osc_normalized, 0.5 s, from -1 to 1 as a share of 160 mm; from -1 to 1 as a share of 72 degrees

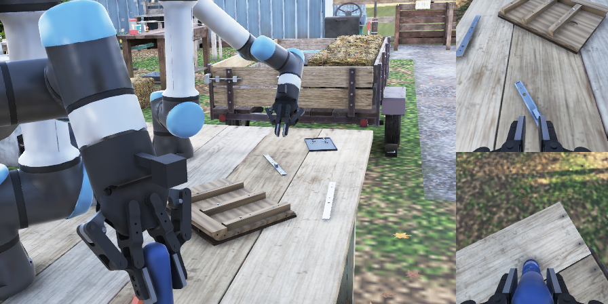R 569 -677 245, 36 -20 -91, -46 -89 1, 31. L 451 420 111, 0 -71 -71, -100 0 0, 14. Camera 804 -1100 524, -32 90 -30, 95 32 -5

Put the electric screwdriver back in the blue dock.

[-0.001, 0.001, -0.224, 0.000, 0.000, 0.000, 0.48, 0.000, 0.000, 0.000, 0.000, 0.000, 0.000, 0.67]
